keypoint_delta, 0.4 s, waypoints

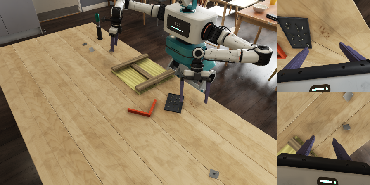R -184 722 1352, -15 99 7, 20 -4 98, 71. L 300 780 838, -4 89 -46, 100 0 -8, 124. Base. Camera 839, 0 65 76, 100 1 0

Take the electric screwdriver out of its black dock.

R468467627450490531477484523 L500500500 B500500500
